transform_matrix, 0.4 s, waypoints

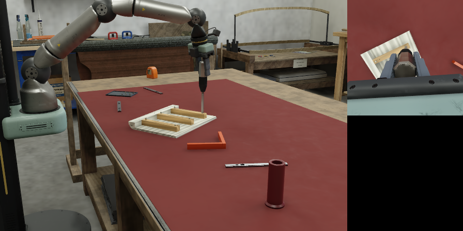R 685 -247 205, 18 5 -98, 24 -97 -1, 33. Base. Camera -24 -1748 496, 34 90 -28, 93 -36 -2
matrix: 0.952 0.243 0.185 0.685 0.237 -0.970 0.054 -0.247 0.192 -0.008 -0.981 0.205; gripper: 0.033
base: 0.000 0.000 0.000

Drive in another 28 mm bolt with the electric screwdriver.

matrix: 0.952 0.243 0.185 0.683 0.238 -0.970 0.053 -0.247 0.192 -0.006 -0.981 0.204; gripper: 0.001
